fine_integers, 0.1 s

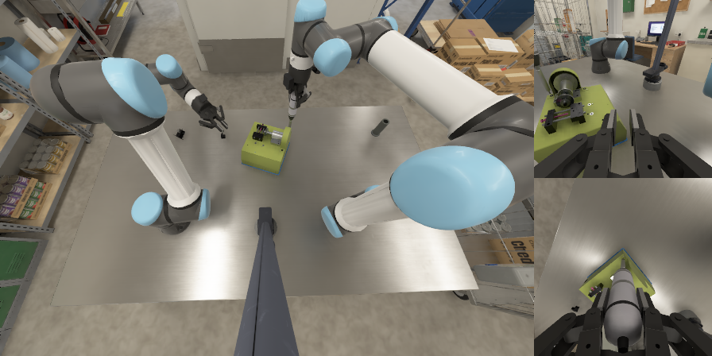R 450 -130 311, 0 0 -100, -86 -50 0, 34. L 421 182 205, -69 -68 -24, -70 71 0, 17. Camera -102 -2 840, 39 -1 -92, -3 -100 0
45045,-12953,31133,27197,-15649,-21,3444,42061,18197,20459,7029,-17072,5516,1699

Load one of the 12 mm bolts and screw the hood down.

45047,-12935,31146,27196,-15648,-20,2462,42063,18192,20462,7007,-17053,5518,1700
